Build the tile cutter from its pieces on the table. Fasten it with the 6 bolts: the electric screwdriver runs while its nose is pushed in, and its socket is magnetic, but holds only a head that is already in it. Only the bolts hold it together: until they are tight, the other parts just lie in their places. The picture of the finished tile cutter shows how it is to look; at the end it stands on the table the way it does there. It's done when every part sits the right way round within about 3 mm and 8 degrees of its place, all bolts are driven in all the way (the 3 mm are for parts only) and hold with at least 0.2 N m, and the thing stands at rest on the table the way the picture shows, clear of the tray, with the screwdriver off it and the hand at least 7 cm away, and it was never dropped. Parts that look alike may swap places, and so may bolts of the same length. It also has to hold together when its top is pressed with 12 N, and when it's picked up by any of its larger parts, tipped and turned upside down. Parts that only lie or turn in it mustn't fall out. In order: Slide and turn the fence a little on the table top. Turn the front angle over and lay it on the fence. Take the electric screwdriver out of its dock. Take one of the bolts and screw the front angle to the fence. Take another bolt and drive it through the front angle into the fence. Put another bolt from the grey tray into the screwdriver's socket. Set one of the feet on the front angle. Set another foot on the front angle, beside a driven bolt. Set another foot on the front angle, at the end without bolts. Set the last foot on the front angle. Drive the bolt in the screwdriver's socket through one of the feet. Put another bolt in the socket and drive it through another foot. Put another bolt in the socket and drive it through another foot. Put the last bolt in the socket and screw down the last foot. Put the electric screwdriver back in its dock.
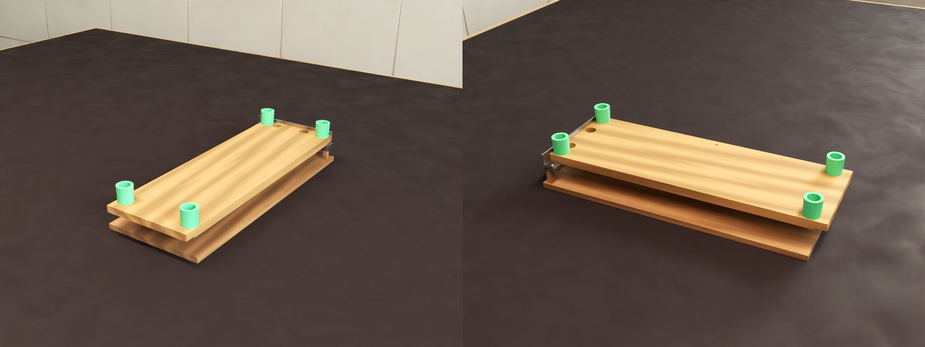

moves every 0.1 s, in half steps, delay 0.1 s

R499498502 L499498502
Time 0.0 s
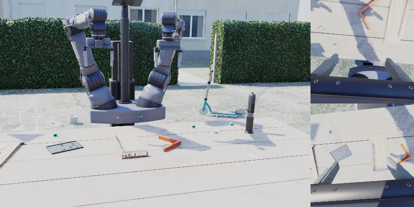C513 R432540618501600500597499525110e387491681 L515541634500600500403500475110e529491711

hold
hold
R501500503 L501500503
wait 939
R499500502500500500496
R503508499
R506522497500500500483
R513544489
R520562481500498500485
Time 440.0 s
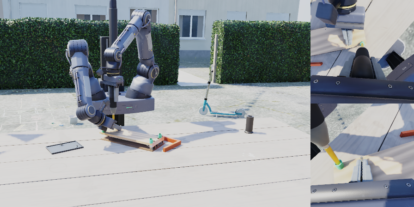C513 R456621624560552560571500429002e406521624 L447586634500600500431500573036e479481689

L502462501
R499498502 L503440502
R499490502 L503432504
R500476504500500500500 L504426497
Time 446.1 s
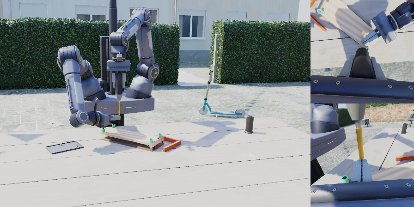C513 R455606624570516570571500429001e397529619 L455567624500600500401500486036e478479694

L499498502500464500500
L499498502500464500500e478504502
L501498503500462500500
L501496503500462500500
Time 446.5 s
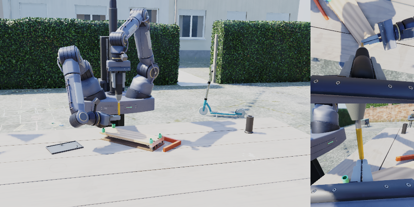C513 R455606624570516570571500429002e397529619 L455567624500600500409500458036e474480695

L501496503500462500500
L499498502500462500500
L499496502500462500500
L501496503500462500500
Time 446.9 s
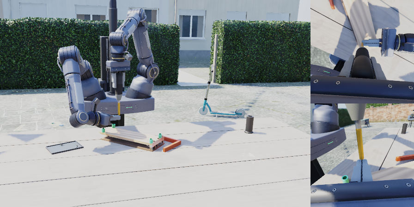C513 R455606624570516570571500429001e397529619 L454567624501600500425500434036e471480695

L501496503500462500500
L501496503500462500500
L500496504500466500500
hold
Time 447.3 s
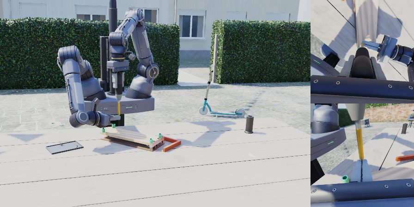C513 R455606624570516570571500429001e397529619 L454567624501600500447500415036e469480696

L501498503502504501500
L501498503502510501500
hold
hold
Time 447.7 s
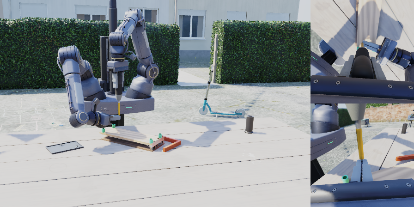C513 R455606624570516570571500429002e397529619 L454567624501600500448500415036e469480696

hold
L501496503
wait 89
R501500503500500500515
R501500503500500500510
hold
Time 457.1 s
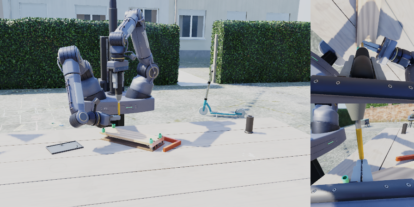C513 R455606624570515570571500429002e397529619 L454567624501600500448500415036e469480696

hold
hold
hold
R497498498
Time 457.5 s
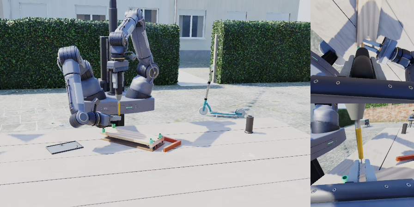C513 R455606624570516570571500429012e397529619 L454567624501600500448501415036e469480696

R490496490
R479492477
R465490464497500498500
R457490462487498495500
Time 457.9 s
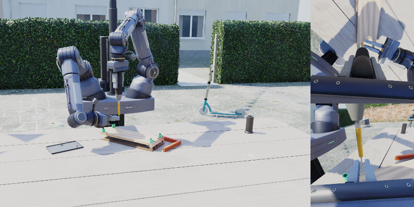C513 R451605620570516570571499429012e394530619 L454567624501600500448501415036e469480696

R461496476468492487500
R465500485453488481500 L501494503
R470502488450486479500 L499490502
R472502489450484479500e487472511 L490494497
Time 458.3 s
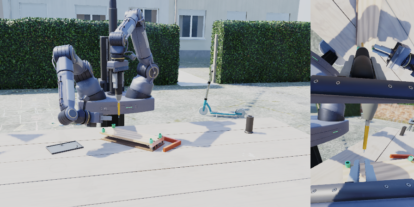C513 R442605614568527568574474438012e389525620 L454567624501600500448501415036e469480696

R471504491450482479500 L475508491
R470506488450480479500 L460522485
R470508488451478481500 L447532480
R472510489451476481500 L443536479
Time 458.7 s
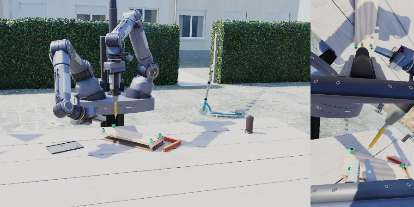C513 R436606611564543564574443464012e386520623 L447570621501600501448501415036e463484691

R474510490451474481500 L449530481
R474510490452472482503 L460522485
R474510490453468485500 L474514490
R471512491455468486500 L484506496
